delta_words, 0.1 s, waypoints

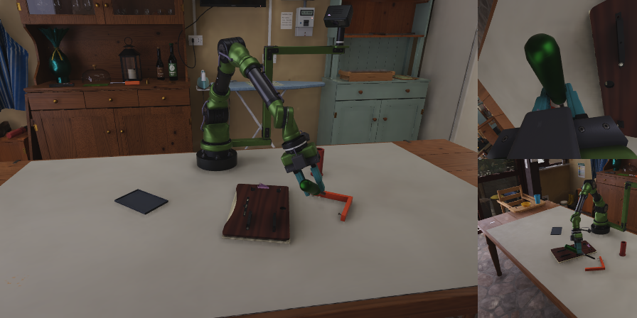R 211 405 814, 42 89 -18, -87 45 22, 33. Camera 507, 0 36 93, 100 0 0

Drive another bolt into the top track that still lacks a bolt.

R left 37 up 22 near 26 tipaway 1 cw 14 tipleft 10 close 33
